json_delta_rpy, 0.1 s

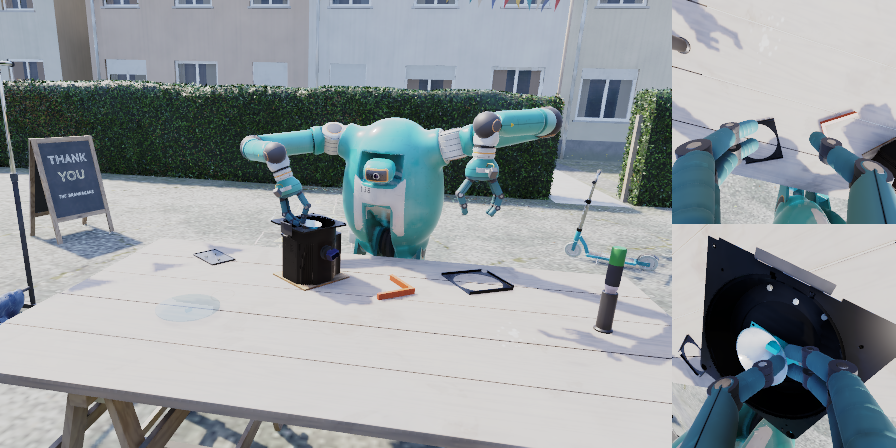R 417 -167 194, -8 37 -92, 6 -92 -38, 0, tips 0 -7 144, 12 8 146, -12 9 146. L 394 388 296, 0 0 -100, 47 -88 0, 55, tips 0 37 146, 12 -36 146, -12 -36 147. Base. Camera 1729 554 587, -88 -40 -26, -42 91 3

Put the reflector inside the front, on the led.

{"right": {"grip": 0.04}}
